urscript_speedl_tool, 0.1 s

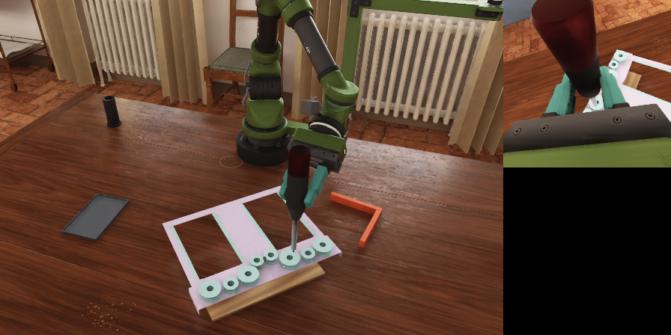R 74 487 592, -43 51 -75, -87 0 49, 38. Camera 1478, -1 58 81, 100 1 0

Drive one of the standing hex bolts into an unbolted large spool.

speedl(in_tool([-0.057, -0.083, -0.091, 0.00, 0.00, 0.00]), a=5)
rq_move(180)
